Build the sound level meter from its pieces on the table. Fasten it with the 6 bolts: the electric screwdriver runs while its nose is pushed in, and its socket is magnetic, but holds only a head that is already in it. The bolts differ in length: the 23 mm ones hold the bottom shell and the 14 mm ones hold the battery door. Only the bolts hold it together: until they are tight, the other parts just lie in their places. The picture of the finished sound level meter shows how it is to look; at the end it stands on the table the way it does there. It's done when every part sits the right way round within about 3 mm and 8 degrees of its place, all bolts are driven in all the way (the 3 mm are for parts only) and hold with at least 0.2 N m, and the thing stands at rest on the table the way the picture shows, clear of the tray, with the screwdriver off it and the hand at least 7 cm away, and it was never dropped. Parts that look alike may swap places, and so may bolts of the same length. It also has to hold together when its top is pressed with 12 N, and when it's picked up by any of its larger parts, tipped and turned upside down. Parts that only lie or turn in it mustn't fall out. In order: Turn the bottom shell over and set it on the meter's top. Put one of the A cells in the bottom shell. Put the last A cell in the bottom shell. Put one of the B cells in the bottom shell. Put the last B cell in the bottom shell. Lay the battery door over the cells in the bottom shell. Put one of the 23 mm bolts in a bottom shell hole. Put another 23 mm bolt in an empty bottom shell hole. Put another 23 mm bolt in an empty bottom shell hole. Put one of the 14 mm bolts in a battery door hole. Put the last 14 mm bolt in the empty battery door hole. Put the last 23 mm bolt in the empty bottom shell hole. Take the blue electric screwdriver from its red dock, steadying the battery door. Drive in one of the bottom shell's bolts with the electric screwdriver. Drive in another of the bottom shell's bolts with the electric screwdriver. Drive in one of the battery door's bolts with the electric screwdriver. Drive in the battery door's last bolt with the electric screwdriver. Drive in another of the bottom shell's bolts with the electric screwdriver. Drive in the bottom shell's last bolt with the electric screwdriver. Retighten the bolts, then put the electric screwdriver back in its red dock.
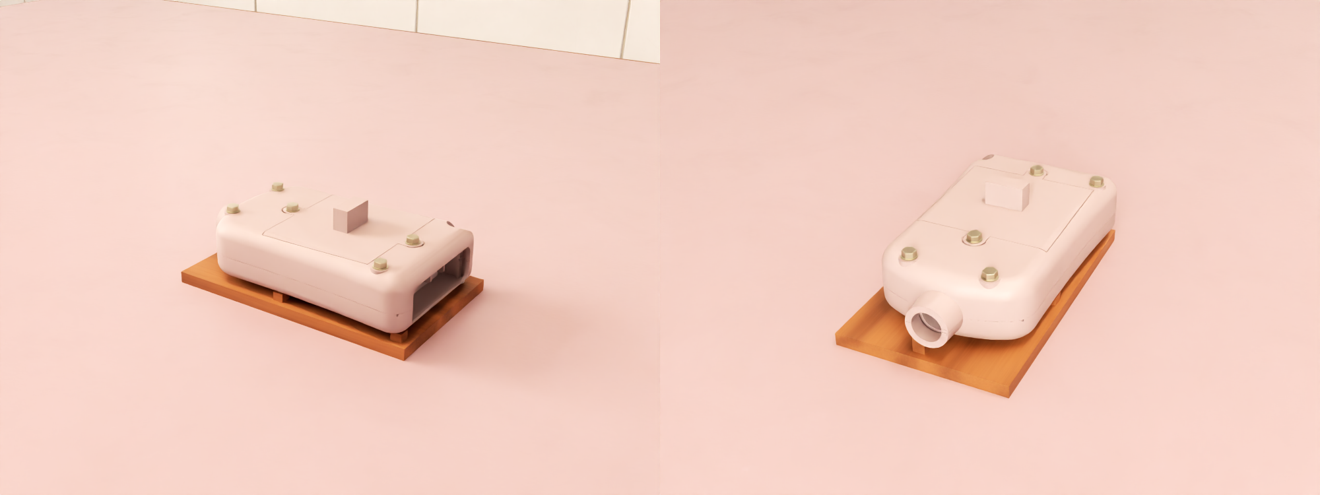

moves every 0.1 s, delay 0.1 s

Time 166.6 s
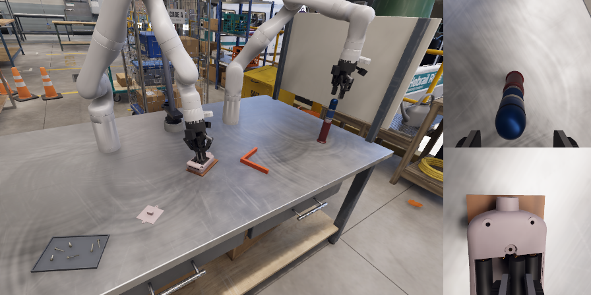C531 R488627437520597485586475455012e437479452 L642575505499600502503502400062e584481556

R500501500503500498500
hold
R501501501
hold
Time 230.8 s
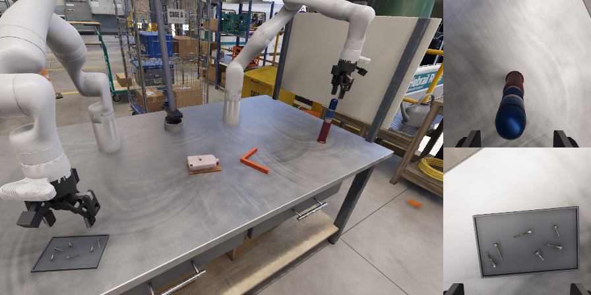C531 R415616343500600499400500499085e396487401 L642575505499600502503502400062e584481556

R493510489
R498508496500499500500
hold
hold
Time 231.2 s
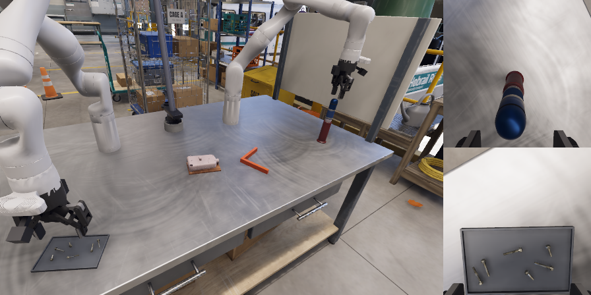C531 R412619338500600499400500494085e392492396 L642575505499600502503502400062e584481556

hold
R501500500
hold
hold
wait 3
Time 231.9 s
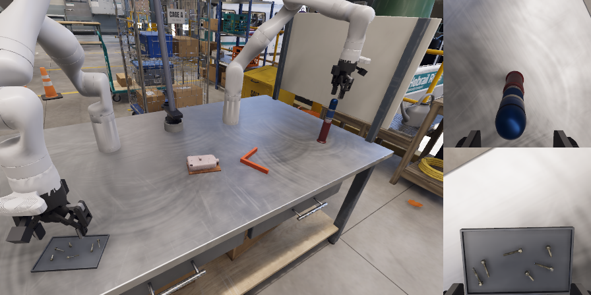C531 R412620338500600499400500494085e392492396 L642575505499600502503502400062e584481556

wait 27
R500500500499499500460
R499499501499498500460
R498497501498496499460
R496496501496493499460
R495497501494491499460
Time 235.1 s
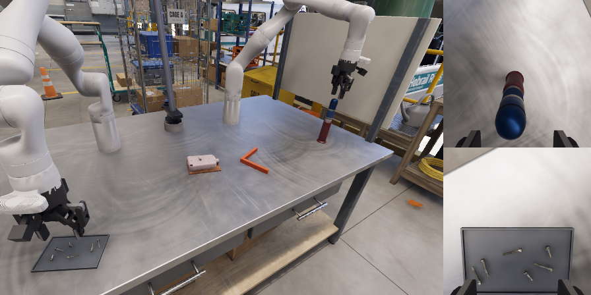C531 R411619339500600496401500490047e391490398 L642575505499600502503502400062e584481556

R495497501492487498469
R493498501491485498500
R493497502490484497500
R493498503490484496500
